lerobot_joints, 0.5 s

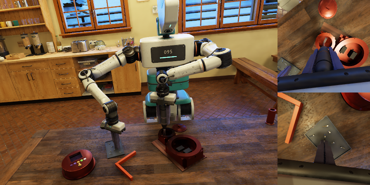R joints 52 64 -79 103 -111 72 72, 400 -341 15, 0 0 -100, -52 -85 0, 2. L joints 92 2 -103 94 91 -77 68, 375 -60 148, 1 0 -100, 40 92 0, 36. Torso joints 403. Base. Camera 1256 -121 718, -91 -7 -40, -3 99 -10
{"right_j1.pos": 52.3, "right_j2.pos": 63.8, "right_j3.pos": -79.0, "right_j4.pos": 102.5, "right_j5.pos": -111.4, "right_j6.pos": 71.5, "right_j7.pos": 71.9, "right_grip.pos": 1, "left_j1.pos": 91.5, "left_j2.pos": 2.2, "left_j3.pos": -102.7, "left_j4.pos": 93.7, "left_j5.pos": 90.6, "left_j6.pos": -77.2, "left_j7.pos": 67.9, "left_grip.pos": 28, "t1.pos": 403.0, "forward.pos": 0.0, "left.pos": 0.0, "turn_left.pos": 0.0}

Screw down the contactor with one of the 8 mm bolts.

{"right_j1.pos": 52.3, "right_j2.pos": 63.7, "right_j3.pos": -79.0, "right_j4.pos": 102.3, "right_j5.pos": -111.3, "right_j6.pos": 71.5, "right_j7.pos": 71.8, "right_grip.pos": 0, "left_j1.pos": 91.3, "left_j2.pos": 2.2, "left_j3.pos": -102.9, "left_j4.pos": 93.7, "left_j5.pos": 90.2, "left_j6.pos": -76.8, "left_j7.pos": 67.9, "left_grip.pos": 0, "t1.pos": 402.6, "forward.pos": -0.1, "left.pos": 0.0, "turn_left.pos": 0.0}
